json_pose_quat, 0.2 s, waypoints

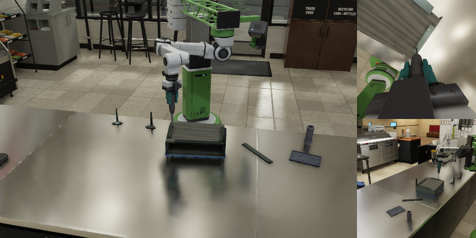R 623 -412 242, 0 0 -100, 35 -94 0, 32. Base. Camera 2193 -878 965, -85 27 -45, 31 95 -1
{"arm": {"position": [0.623, -0.412, 0.242], "rotation": [0.000, 0.984, 0.178, 0.002], "gripper": 0.032}, "base": [0.000, 0.000, 0.000]}

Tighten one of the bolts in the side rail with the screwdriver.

{"arm": {"position": [0.624, -0.412, 0.241], "rotation": [0.001, 0.984, 0.178, 0.003], "gripper": 0.000}}
